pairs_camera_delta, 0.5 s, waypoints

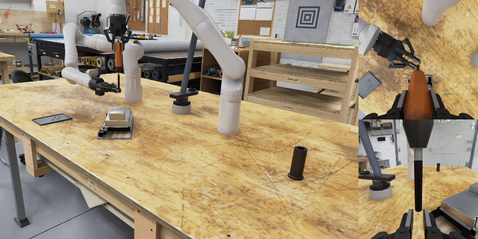R -325 -151 1489, 88 29 -38, -45 26 -86, 15. L -295 -354 1413, -5 95 31, 99 1 12, 32. Camera 1203, 5 -95 -31

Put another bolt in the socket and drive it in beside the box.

R: position x=-1 y=+0 z=-1 grip=-1 | L: position x=+11 y=-16 z=-31 grip=-32
